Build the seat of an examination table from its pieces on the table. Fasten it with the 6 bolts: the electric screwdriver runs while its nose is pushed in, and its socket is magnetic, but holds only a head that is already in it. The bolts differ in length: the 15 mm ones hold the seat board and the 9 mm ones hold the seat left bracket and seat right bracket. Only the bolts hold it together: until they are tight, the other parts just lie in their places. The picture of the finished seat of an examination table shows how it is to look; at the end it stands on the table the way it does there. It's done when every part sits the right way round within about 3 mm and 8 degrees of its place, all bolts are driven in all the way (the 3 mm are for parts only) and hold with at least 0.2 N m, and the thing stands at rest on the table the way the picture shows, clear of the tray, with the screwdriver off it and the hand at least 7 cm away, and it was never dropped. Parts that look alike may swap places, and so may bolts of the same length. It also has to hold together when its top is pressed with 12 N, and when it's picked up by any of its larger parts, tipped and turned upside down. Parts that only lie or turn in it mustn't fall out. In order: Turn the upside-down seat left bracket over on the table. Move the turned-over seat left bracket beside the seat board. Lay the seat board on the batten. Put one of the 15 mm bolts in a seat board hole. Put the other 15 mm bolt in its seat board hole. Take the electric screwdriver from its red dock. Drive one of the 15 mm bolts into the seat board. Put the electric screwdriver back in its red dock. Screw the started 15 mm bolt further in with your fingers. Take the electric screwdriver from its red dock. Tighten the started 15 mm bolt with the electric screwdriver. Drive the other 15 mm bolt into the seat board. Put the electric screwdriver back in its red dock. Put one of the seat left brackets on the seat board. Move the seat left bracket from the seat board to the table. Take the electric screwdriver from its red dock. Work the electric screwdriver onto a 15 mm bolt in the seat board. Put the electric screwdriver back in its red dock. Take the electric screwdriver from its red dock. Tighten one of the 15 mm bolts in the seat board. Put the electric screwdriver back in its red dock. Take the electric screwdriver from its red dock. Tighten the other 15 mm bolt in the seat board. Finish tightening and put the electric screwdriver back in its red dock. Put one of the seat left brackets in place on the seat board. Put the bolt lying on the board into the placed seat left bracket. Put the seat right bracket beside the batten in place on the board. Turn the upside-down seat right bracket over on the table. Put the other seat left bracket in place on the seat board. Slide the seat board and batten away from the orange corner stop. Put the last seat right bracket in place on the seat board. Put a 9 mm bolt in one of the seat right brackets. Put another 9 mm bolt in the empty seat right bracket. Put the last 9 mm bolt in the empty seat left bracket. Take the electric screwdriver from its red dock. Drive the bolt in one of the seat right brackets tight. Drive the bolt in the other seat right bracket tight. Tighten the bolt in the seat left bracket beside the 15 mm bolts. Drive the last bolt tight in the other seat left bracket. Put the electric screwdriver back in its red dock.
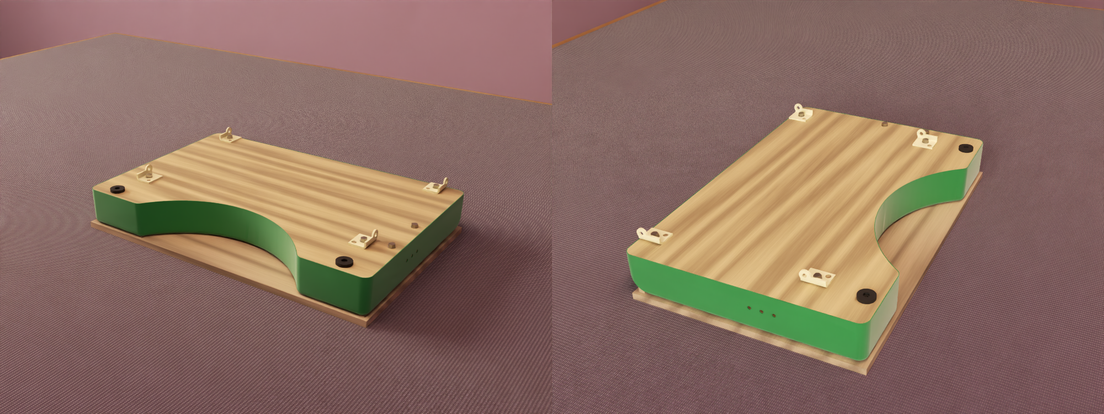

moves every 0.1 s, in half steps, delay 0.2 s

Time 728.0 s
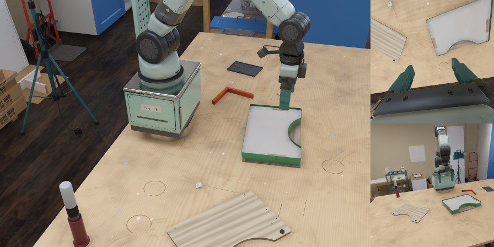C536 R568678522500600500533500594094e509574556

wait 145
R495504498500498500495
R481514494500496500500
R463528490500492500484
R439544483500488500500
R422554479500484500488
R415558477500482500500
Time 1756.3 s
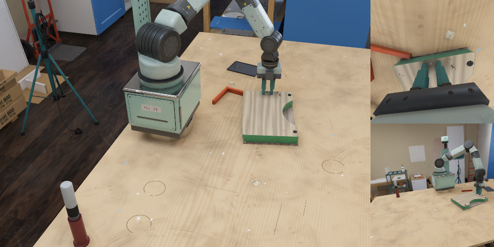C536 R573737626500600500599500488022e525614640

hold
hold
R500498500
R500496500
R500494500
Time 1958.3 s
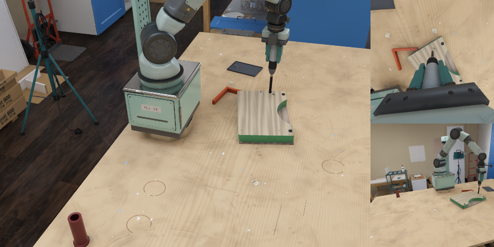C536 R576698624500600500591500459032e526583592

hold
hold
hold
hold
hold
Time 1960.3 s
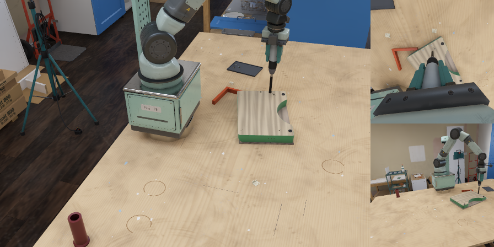C536 R576698624500600500591500459032e526583592

hold
hold
hold
hold
hold
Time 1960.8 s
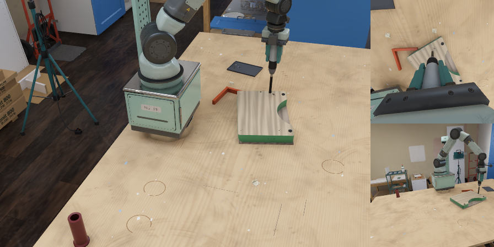C536 R576698624500600500591500459032e526583592

hold
hold
hold
hold
hold
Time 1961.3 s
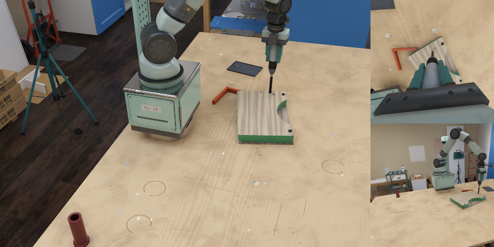C536 R576698624500600500591500459032e526583592

hold
hold
hold
hold
hold
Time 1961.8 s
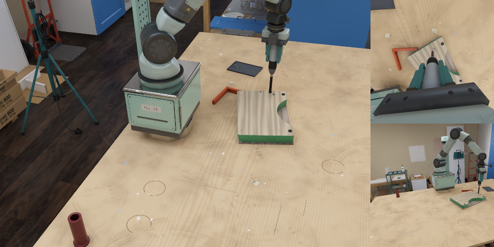C536 R576698624500600500591500459032e526583592

hold
hold
hold
hold
hold
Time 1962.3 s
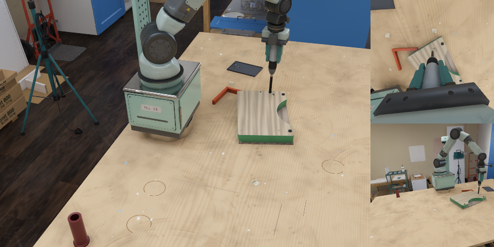C536 R576698624500600500591500459032e526583592

hold
hold
hold
hold
hold
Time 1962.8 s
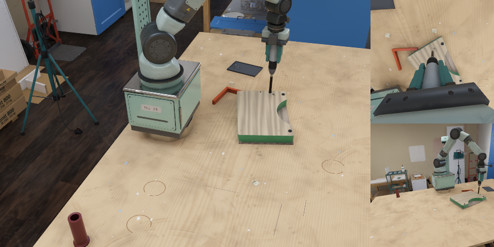C536 R576698624500600500591500459032e526583592

hold
hold
hold
hold
hold
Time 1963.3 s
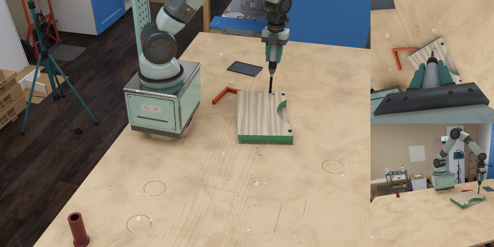C536 R576698624500600500591500459032e526583592

hold
hold
hold
hold
hold
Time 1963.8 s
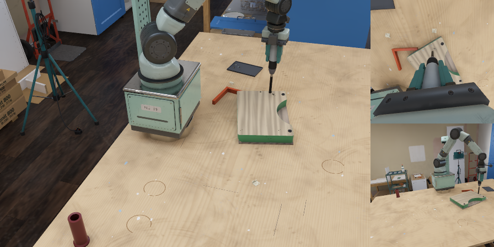C536 R576698624500600500591500459032e526583592

hold
hold
hold
hold
hold
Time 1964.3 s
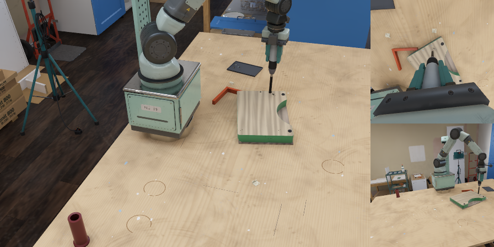C536 R576698624500600500591500459032e526583592

hold
hold
hold
hold
hold
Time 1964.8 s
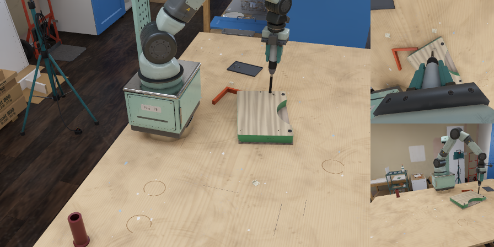C536 R576698624500600500591500459032e526583592

hold
hold
hold
hold
hold
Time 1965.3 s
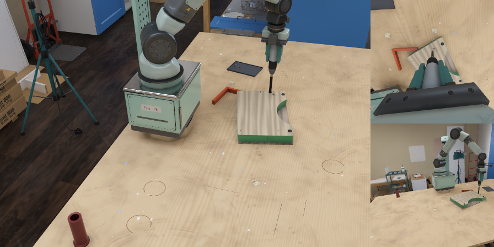C536 R576698624500600500591500459032e526583592

hold
hold
hold
hold
hold
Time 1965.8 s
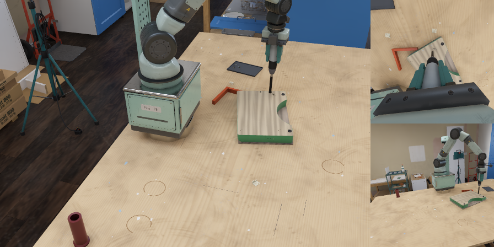C536 R576698624500600500591500459032e526583592

hold
hold
hold
hold
hold
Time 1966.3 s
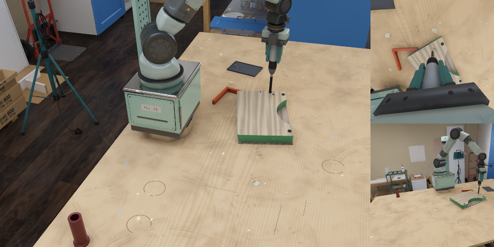C536 R576698624500600500591500459032e526583592

hold
hold
hold
hold
hold
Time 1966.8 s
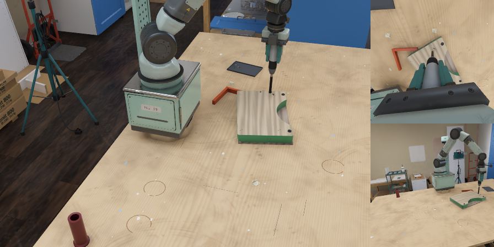C536 R576698624500600500591500459032e526583592

hold
hold
hold
hold
hold
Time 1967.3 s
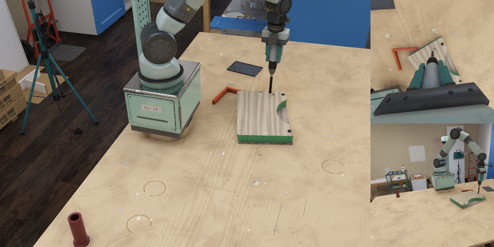C536 R576698624500600500591500459032e526583592

hold
hold
hold
hold
hold
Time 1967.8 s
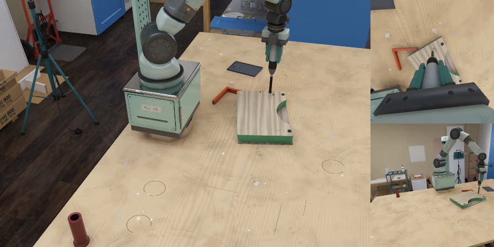C536 R576698624500600500591500459032e526583592

hold
hold
hold
hold
hold
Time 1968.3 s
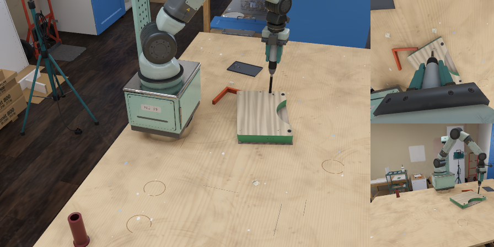C536 R576698624500600500591500459032e526583592

hold
hold
hold
hold
hold
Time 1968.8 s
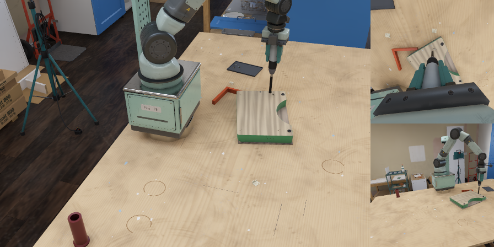C536 R576698624500600500591500459032e526583592

hold
hold
R497498499503500497500
R496498499505500496500
R496496499
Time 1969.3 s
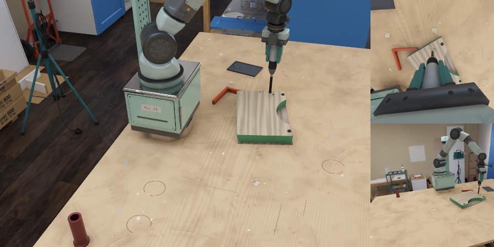C536 R576698624500600501591500459032e526583592

R498496501502498499500
hold
hold
hold
hold
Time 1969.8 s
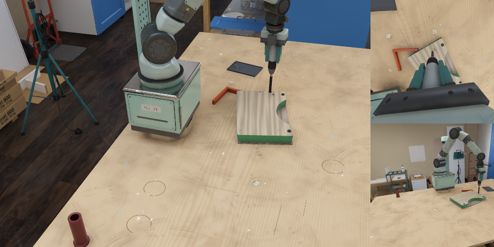C536 R575698624502600503591500460032e525582591

hold
hold
hold
hold
hold
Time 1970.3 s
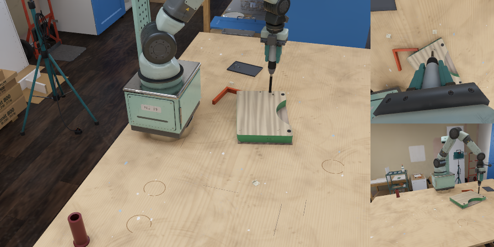C536 R575698624502600503591500460032e525582591

hold
hold
hold
hold
hold
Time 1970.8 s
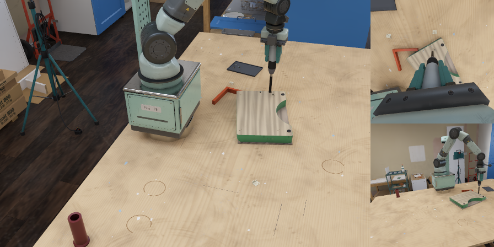C536 R575698624502600503591500460032e525582591

hold
hold
hold
hold
hold
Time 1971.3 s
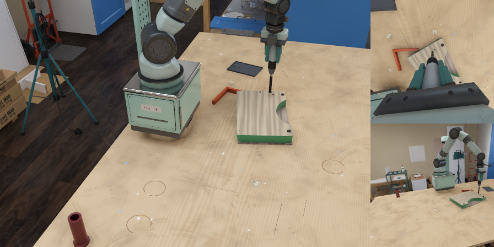C536 R575698624502600503591500460032e525582591

hold
hold
hold
hold
R499498498
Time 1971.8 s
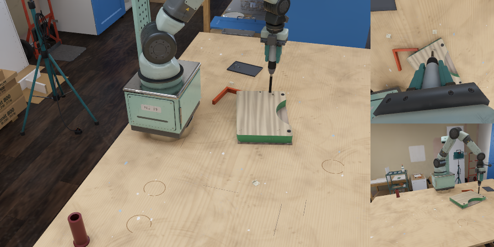C536 R575698624502600503591500460032e525582591

hold
hold
hold
hold
hold
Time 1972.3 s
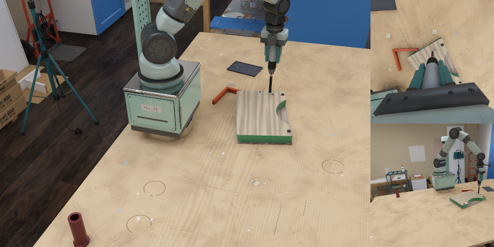C536 R575698623502600503591500460032e525582591

hold
hold
hold
hold
hold
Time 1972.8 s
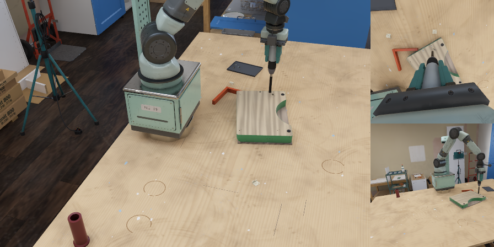C536 R575698623502600503591500460032e525582591

hold
hold
hold
hold
hold
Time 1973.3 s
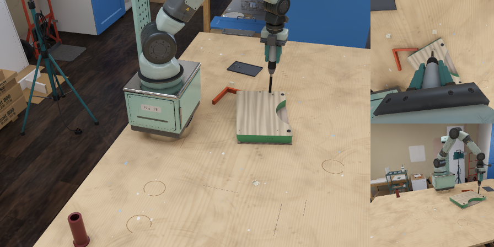C536 R575698623502600503591500460032e525582591

hold
hold
hold
hold
hold
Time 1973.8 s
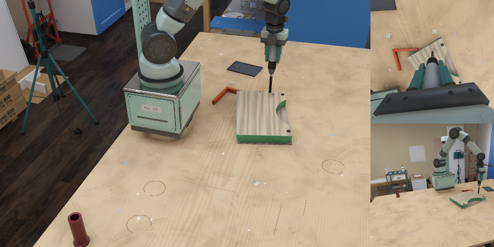C536 R575698623502600503591500460032e525582591

R502498506
R505498513
R505498515
hold
hold
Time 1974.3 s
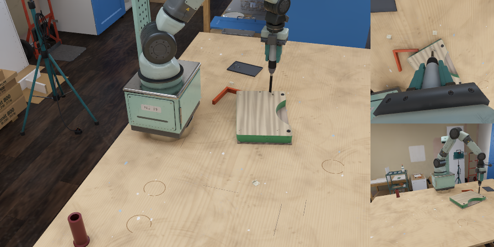C536 R576698625502600503591500460032e526582592

hold
hold
hold
hold
hold
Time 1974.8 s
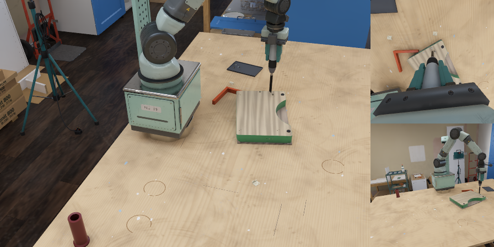C536 R576698626502600503591500460032e526582592

hold
hold
hold
hold
hold
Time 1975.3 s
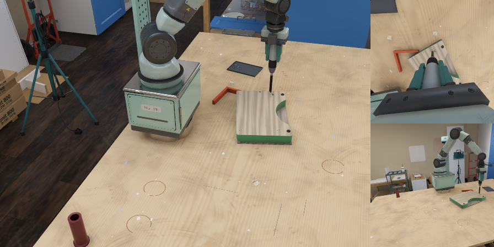C536 R576698626502600503591500460032e526582592

hold
hold
hold
hold
hold
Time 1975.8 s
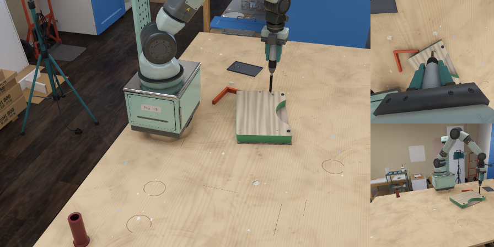C536 R576698626502600503591500460032e526582592

hold
hold
R501496502
hold
hold
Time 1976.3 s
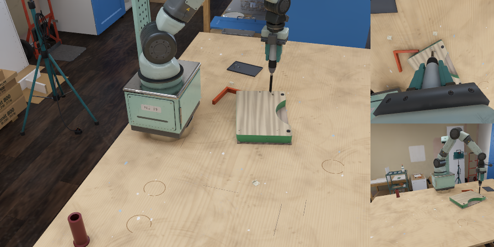C536 R576698626502600503591500460032e526582592

hold
hold
hold
hold
hold
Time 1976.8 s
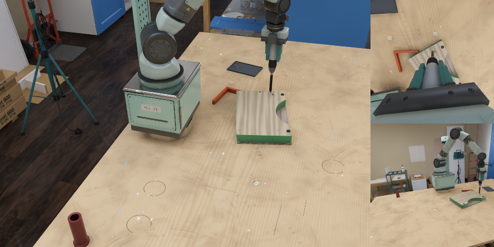C536 R576697626502600503591500460032e526582592

hold
hold
hold
hold
hold
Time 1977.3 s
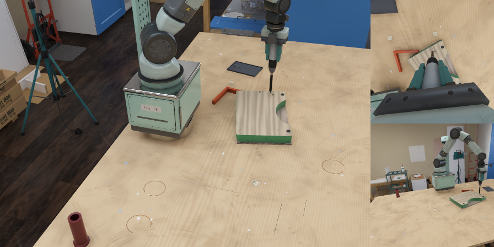C536 R576697626502600503591500460032e526582592

hold
hold
hold
hold
hold
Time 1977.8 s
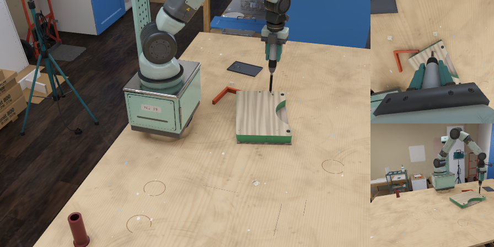C536 R576697626502600503591500460032e526582592

hold
hold
hold
hold
hold
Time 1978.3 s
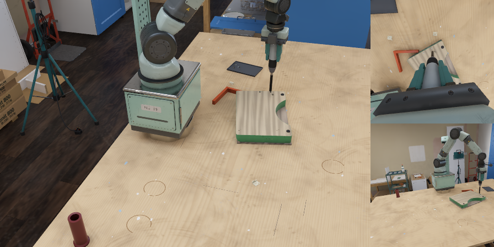C536 R576697626502600503591500460032e526582592

hold
hold
hold
hold
hold
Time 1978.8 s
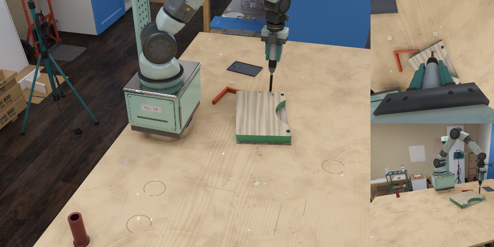C536 R576697626502600503591500460032e526582592

hold
hold
hold
hold
hold
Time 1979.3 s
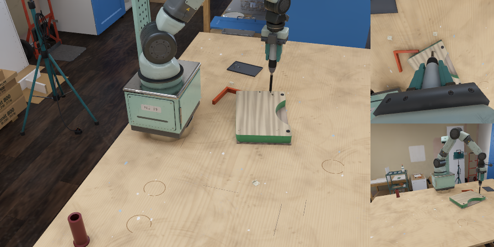C536 R576697626502600503591500460032e526582592

hold
hold
hold
hold
hold
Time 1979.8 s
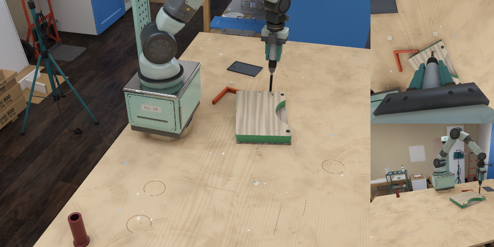C536 R576697626502600503591500460032e526582592

hold
hold
hold
hold
hold
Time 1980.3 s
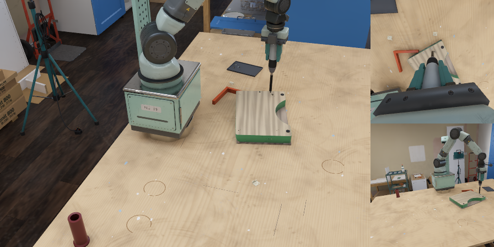C536 R576697626502600503591500460032e526582592

hold
hold
R501502504
R503504508
R503504509
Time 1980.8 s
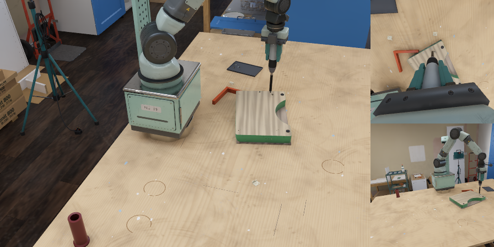C536 R576698626502600503591500460032e526583592

R503504509
R503504509
R503504509
R502502506
R501502504
